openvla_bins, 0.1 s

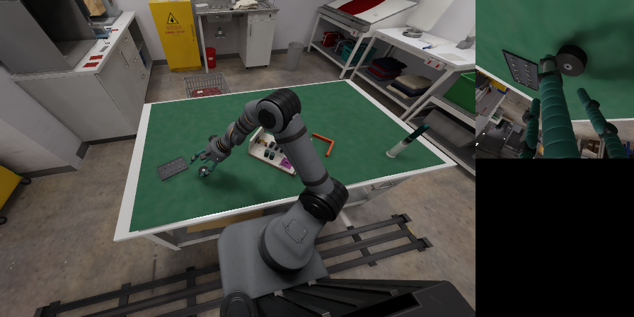R -191 39 800, -63 46 63, 77 41 48, 79. Base. Camera 730, 0 -60 -80

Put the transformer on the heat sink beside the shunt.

127 128 128 126 141 119 158 128 128 128
